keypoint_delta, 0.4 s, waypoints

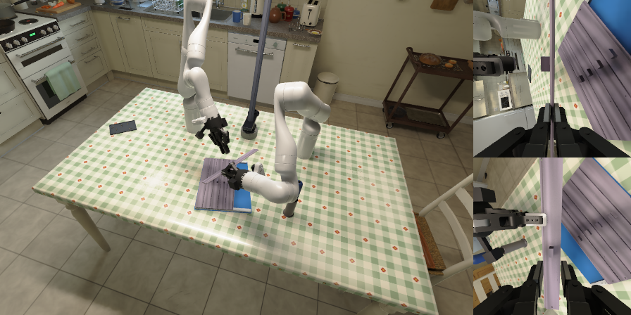R -26 723 771, 39 82 -42, -56 58 59, 24. L -13 777 675, -61 46 65, 31 89 -33, 3. Camera 1705, 3 71 70, 100 -4 0

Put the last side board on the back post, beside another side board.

R500500500 L498500500498496502501504499
